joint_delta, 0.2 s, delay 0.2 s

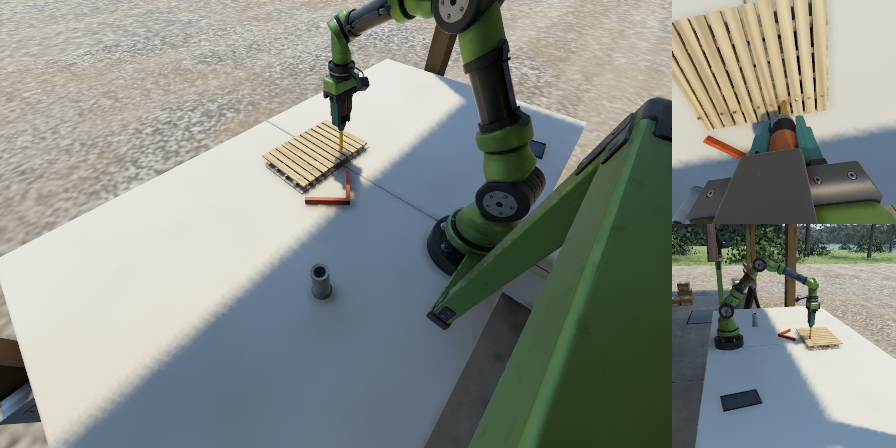R joints 3 34 -9 81 -16 78 -33, 480 -79 899, 0 -1 -100, -3 -100 1, 33. Camera 29 445 1297, 40 -44 -80, -74 -67 0

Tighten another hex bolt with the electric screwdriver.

R500502501509507483506490
